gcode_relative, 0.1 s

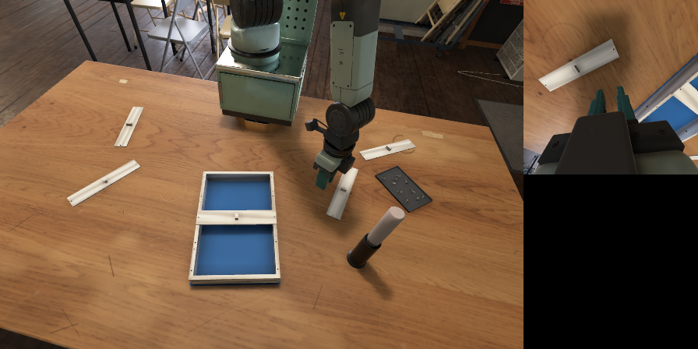R 322 245 90, 0 0 -100, 87 -49 1, 24. Camera 777 154 651, -61 -11 -79, -22 97 4

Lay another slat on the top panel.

G91 G1 X-9.5 Y14.8 Z-4.9 A0.2 B0.1 C3.2 S23.6
